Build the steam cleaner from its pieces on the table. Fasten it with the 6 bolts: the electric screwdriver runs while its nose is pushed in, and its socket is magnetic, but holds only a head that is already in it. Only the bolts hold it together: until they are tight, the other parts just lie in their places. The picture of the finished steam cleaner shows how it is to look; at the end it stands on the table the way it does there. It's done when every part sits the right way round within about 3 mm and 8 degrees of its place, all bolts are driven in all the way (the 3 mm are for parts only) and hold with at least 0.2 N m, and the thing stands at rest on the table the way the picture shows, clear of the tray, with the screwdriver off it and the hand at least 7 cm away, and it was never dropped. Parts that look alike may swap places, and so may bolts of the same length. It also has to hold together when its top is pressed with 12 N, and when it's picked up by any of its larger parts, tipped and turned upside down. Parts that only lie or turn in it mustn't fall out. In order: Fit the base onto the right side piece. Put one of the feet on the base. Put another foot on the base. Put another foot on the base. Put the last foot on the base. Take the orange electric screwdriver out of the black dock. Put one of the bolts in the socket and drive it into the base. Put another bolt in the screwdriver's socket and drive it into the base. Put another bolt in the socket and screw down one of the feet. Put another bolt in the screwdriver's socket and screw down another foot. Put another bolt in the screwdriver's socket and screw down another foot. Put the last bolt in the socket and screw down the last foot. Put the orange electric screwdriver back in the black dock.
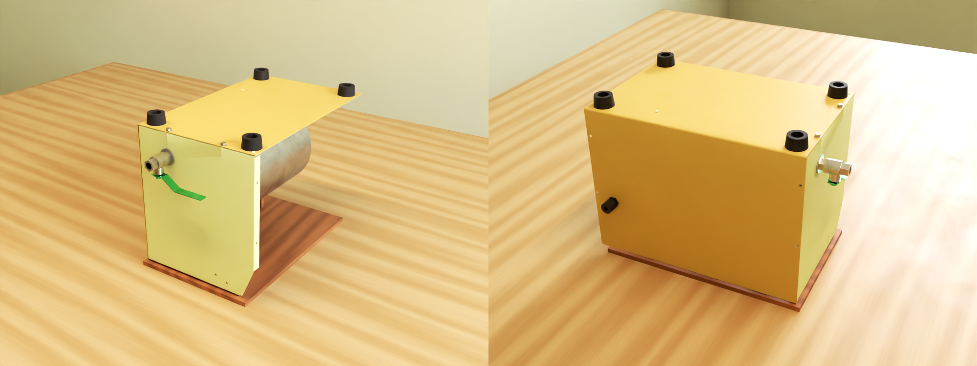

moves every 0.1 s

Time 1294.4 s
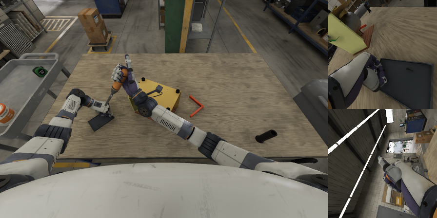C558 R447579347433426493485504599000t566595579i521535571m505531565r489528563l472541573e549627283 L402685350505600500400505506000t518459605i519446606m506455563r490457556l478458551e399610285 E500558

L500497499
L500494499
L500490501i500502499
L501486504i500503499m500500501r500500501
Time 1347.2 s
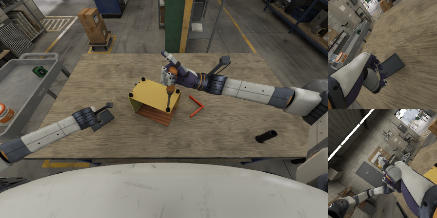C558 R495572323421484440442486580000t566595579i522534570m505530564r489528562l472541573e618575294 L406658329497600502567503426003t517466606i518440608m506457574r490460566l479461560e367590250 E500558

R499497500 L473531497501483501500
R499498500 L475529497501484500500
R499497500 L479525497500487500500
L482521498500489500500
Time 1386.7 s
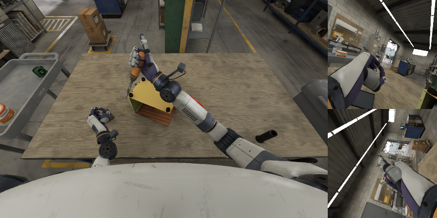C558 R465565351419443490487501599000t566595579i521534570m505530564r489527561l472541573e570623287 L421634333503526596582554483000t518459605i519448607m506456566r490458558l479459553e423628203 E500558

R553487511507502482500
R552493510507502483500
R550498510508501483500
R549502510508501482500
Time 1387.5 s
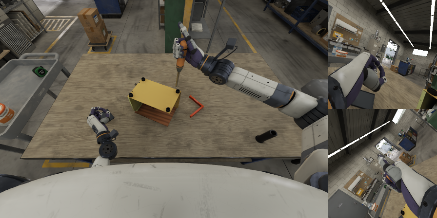C558 R504567359402487488490487599000t566595579i521534570m505530563r489527561l472541573e618580292 L421634334503526597582554483000t518459605i519448607m506456566r490458558l479459553e423628204 E500558

R503523501
R499518501500500499500
R498509500
hold
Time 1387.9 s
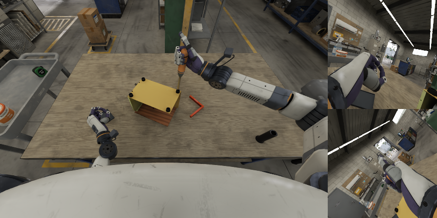C558 R505575360401488488489487599000t566595579i521534570m505530563r489527561l472541573e618582291 L421634333503526596582554483000t518459605i519448607m506456566r490458558l479459553e423628203 E500558

hold
R500499499500500498500
hold
hold
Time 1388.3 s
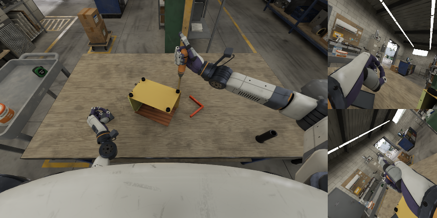C558 R505575360401489488489487599000t566595579i521534570m505530563r489527561l472541573e618581291 L421634333503526596582554483000t518459605i519448607m506456566r490458558l479459553e423628203 E500558

hold
hold
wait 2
L501499500
L504497502499503502500
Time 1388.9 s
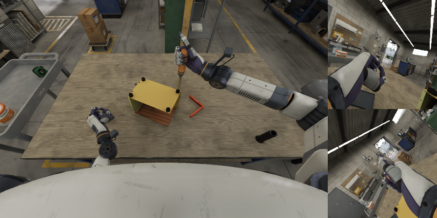C558 R505575360401489488489487599000t566595579i521534570m505530563r489527561l472541573e618581291 L422634334503526596582554483000t518459605i519448607m506456566r490458558l479459553e423628203 E500558

L508493505499507505500
L512489508498510508500
L515486510498512510500
L517485511497513510500
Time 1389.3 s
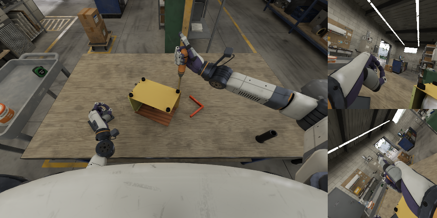C558 R505575360401489488489487599000t566595579i521534570m505530563r489527561l472541573e618581291 L427630337513530594572562470000t518459605i519448607m506456566r490458558l479459553e418628205 E500558

L518485512497514511500
L518485512497515511500
L518485512497515511500
L518486512497514511500
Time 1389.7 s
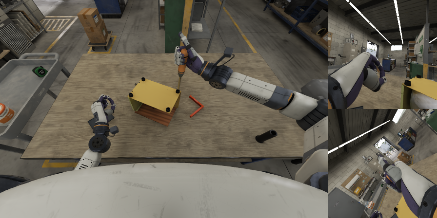C558 R505575360401489488489487599000t566595579i521534570m505530563r489527561l472541573e618581291 L434625341525536590557569456000t518459605i519448607m506456566r490458558l479459553e411627209 E500558

L518487512497514511500
L519488512497514511500
L519489512497514510500
L518490513497514510500
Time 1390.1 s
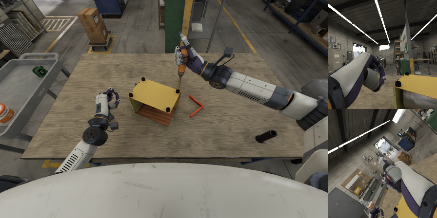C558 R505575360401489488489487599000t566595579i521534570m505530563r489527561l472541573e618581291 L443620346537545581534575443000t518459605i519448607m506456566r490458558l479459553e397623219 E500558

L518490513496515511500
L518491513496515511500
L518492512497514511500
L519492512497514511500
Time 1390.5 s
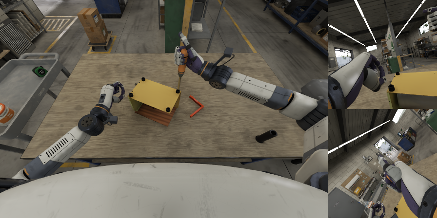C558 R505575360401489488489487599000t566595579i521534570m505530563r489527561l472541573e618581291 L450617351544554572513575435000t518459605i519448607m506456566r490458558l479459553e381611235 E500558

L520492512497514511500
L519493512497514511500
L519494512497514511500
L519495512496514511500
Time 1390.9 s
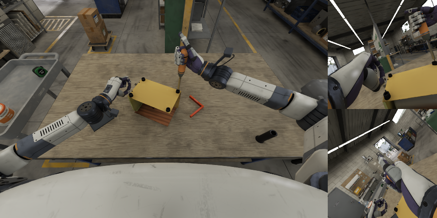C558 R505575360401489488489487599000t566595579i521534570m505530563r489527561l472541573e618581291 L459615356547565559486572432000t518459605i519448607m506456566r490458558l479459553e372599252 E500558

L519495513496514510500
L517496512497513509500e495466538
L515497510498512508500
L514498509498510508500
